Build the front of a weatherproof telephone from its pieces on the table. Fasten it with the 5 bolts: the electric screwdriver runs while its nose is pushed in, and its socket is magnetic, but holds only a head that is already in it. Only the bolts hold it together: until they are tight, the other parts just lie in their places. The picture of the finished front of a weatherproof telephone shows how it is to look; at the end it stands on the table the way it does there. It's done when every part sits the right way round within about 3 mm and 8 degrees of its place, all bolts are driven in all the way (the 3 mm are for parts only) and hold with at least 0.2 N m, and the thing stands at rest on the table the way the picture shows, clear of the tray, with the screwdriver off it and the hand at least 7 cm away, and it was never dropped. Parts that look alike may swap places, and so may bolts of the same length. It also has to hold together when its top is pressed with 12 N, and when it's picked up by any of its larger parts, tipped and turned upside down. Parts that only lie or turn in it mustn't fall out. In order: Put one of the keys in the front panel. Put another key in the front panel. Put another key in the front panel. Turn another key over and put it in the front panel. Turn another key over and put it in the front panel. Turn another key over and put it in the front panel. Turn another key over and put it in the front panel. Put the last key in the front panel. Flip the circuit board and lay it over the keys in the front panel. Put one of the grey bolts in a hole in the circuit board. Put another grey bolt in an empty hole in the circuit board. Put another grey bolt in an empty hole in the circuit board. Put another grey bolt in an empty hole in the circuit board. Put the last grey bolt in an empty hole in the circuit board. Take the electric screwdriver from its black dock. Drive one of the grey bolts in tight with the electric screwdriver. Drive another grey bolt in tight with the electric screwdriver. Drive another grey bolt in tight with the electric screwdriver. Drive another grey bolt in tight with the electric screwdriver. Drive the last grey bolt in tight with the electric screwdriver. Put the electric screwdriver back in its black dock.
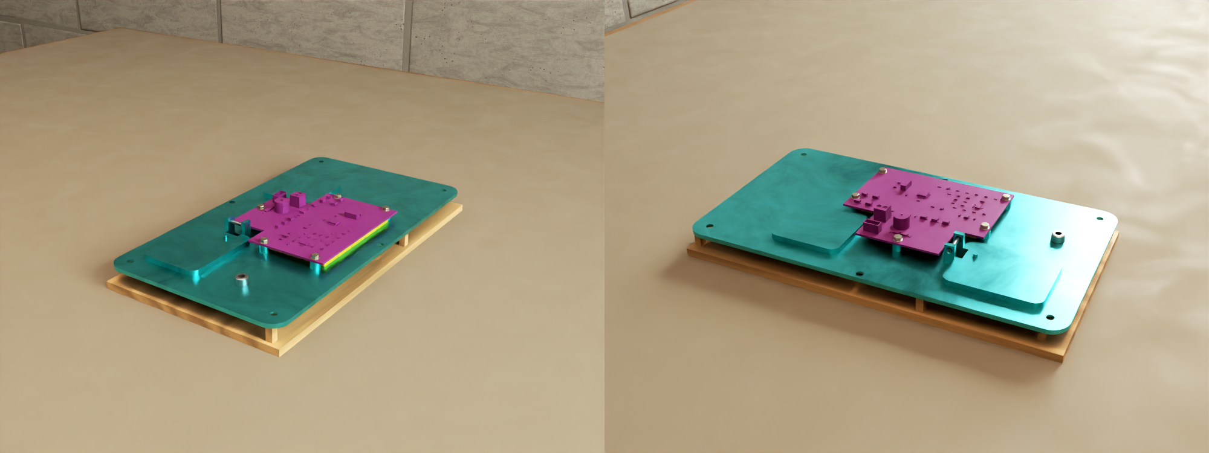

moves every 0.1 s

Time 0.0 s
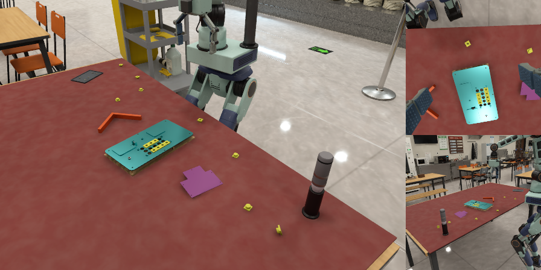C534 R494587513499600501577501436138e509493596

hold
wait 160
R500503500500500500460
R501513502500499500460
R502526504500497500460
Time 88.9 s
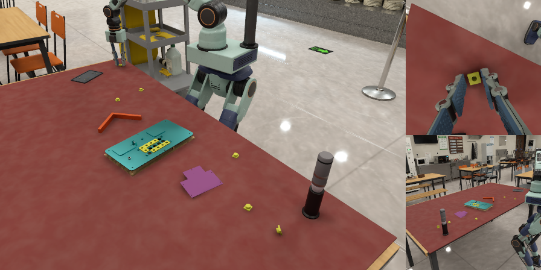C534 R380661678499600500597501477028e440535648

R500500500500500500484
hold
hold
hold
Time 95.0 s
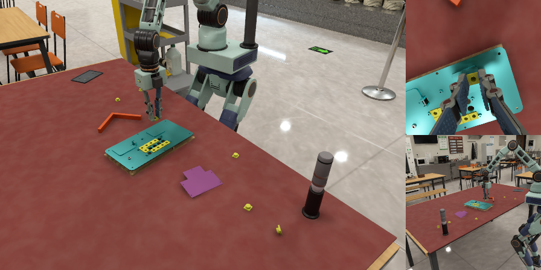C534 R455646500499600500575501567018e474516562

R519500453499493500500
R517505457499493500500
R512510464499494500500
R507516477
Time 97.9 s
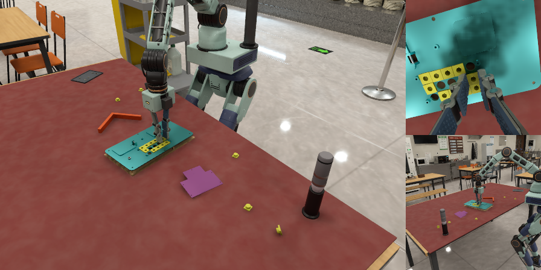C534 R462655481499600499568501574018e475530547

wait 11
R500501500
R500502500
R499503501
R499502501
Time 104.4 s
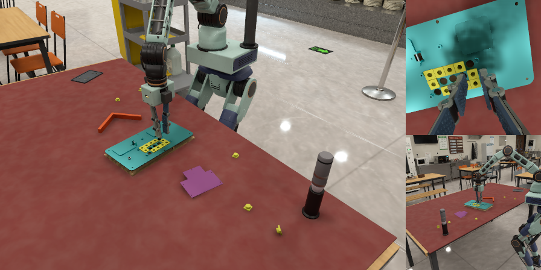C534 R462650482499600499568501574024e476527549

R499497501500501499500
R497491503499504498500
R493488507499508497500
R490492512499512496500
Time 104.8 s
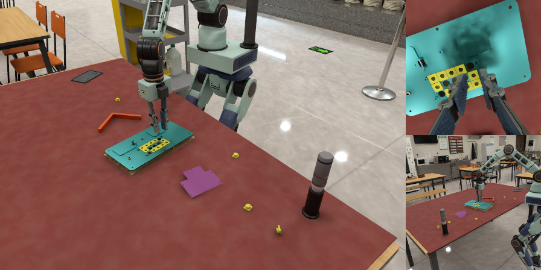C534 R460646484502600498574499567024e475525552

R488497514499515494500
R488499516498516493500
R489499515498517494500
R489499516499517494500
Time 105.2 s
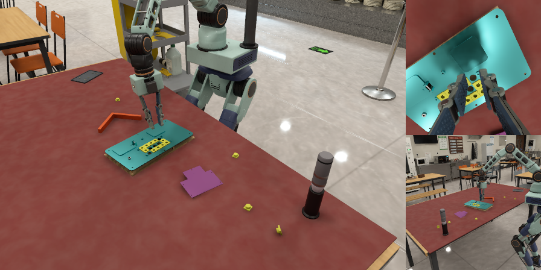C534 R456646490511599494588494547024e470522558

R488500516499517493500
R487500517498516493500
R488500517498517494500
R489501516498517494500
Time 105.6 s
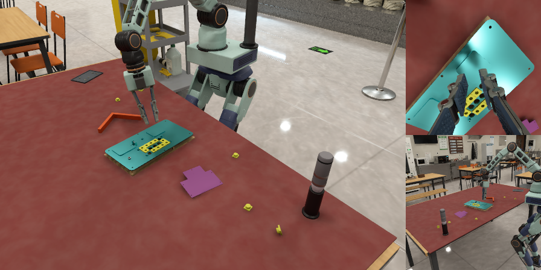C534 R450646498518598487596485523024e464520565

R489501516499516493500
R488501517499516493500
R489501517498516494500
R489500517498517494500
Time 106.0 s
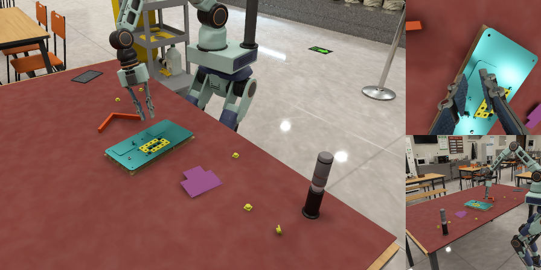C534 R446646505523595479597476499024e459519572

R488498517498517493500
R488499517499516493500
R489500517499516494500
R489501517498517494500
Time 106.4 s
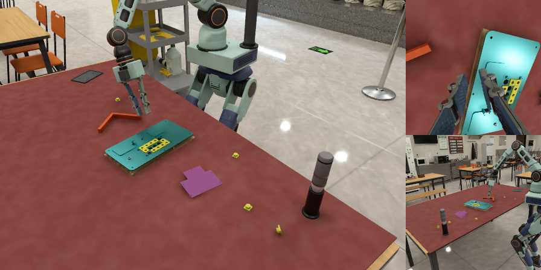C534 R441646512526592471591467476024e455518580

R488501518498516493500
R488501517499516493500
R488501516499516492500
R489500516499516492500
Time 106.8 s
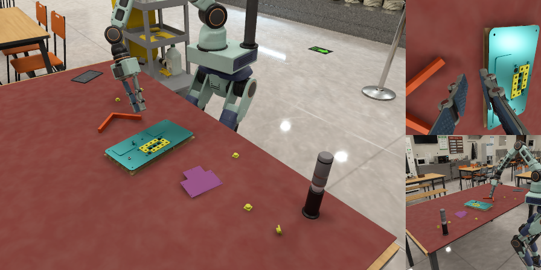C534 R435646519528588462578456455024e451518589

R489500517500516492500
R489500516500515492500
R489500517500515491500
R489500518501515490500
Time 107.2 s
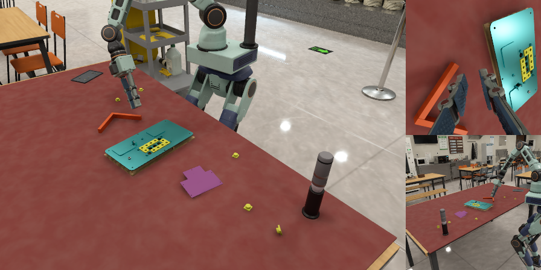C534 R430646527529584455559447439024e448518595

R489500517501514489500
R488501517501514489500
R488501517501514489500
R489500517501514489500
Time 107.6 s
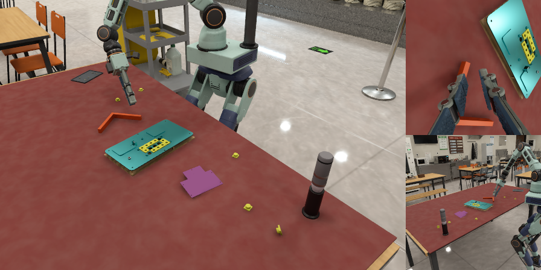C534 R425646534533580450534440427024e445521600

R489500517501513488500
R489499517502512487500
R488500517502512487500
R489500517502512487500
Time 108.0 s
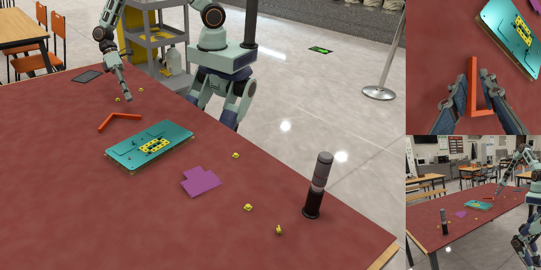C534 R420645541538574445508438422024e441524604

R489500517502512487500
R490500516501511486500
R489501516501511486505
R488501516502511486500
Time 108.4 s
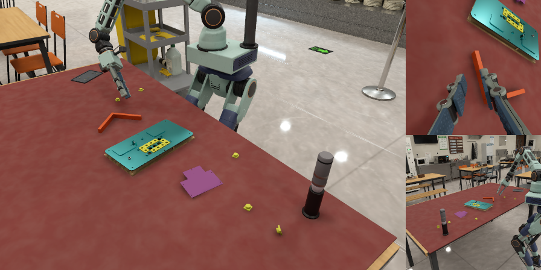C534 R414645549543567440481441421029e436530608

R489500516502510486500
R489500516502510486500
R489500517502511486500
R489500515501511487500
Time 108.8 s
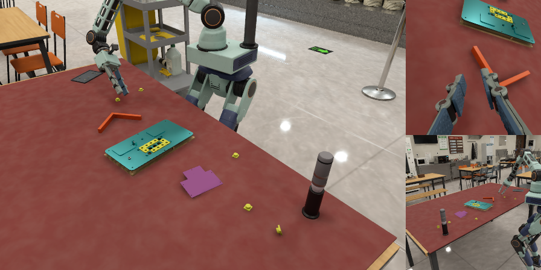C534 R409645556546560434457451425028e432536612

R489500516502511487500
R490500517502511486500
R490500517501511486500
R489501517501511486500
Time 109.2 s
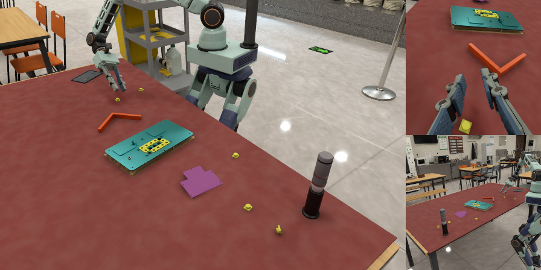C534 R404645563546551428435464433029e429542617

R490501516502511486500
R490501515502511486500
R489501515502511486500
R489502515502511486500
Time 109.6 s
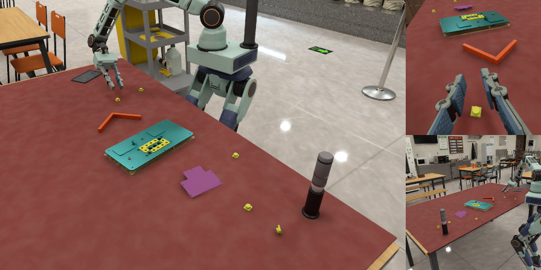C534 R399646570544544422419482444029e427548621

R491502515501511486500
R492503515501511487500
R493506512501509489500
R495513507501505493500
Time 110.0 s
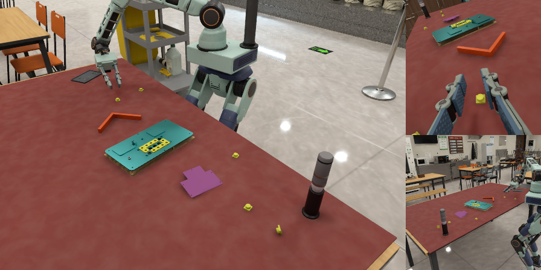C534 R396648576540538417410499456029e425554626

R496514503
R498508501500501500500
hold
hold
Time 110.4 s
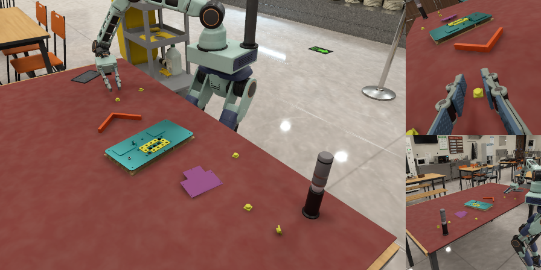C534 R395651577539537416409500458028e424558627

hold
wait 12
R500502500
R501504500500501499500
R501505500500502499500
